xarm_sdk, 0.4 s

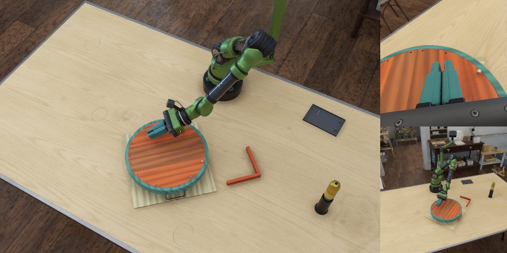R 234 -361 118, 0 -91 -43, -100 0 0, 6. Camera 1132 -463 1468, -54 15 -83, 28 96 -1
arm.set_servo_cartesian([234.2, -361.0, 118.0, -179.6, -64.8, -90.5])
arm.set_gripper_position(54)

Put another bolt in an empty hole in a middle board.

arm.set_servo_cartesian([231.6, -365.2, 117.7, -179.9, -65.3, -90.2])
arm.set_gripper_position(1)
